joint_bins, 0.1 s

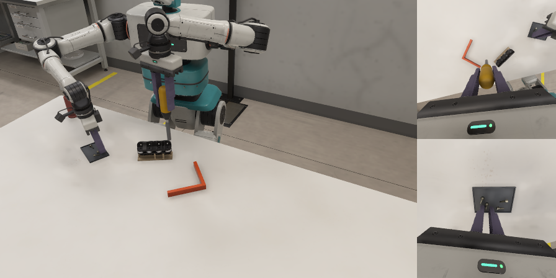R joints 83 39 -97 96 -89 78 102, 451 -159 21, -10 9 -99, -72 -70 1, 14. L joints 109 32 -86 89 -73 104 42, 471 148 278, 0 0 -100, -31 -95 0, 36. Torso joints 302. Base. Camera 1291 561 799, -77 -25 -59, -30 95 -2

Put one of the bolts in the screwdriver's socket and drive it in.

127 128 128 128 128 127 128 28 128 128 128 128 128 128 128 0 128 128 128 128
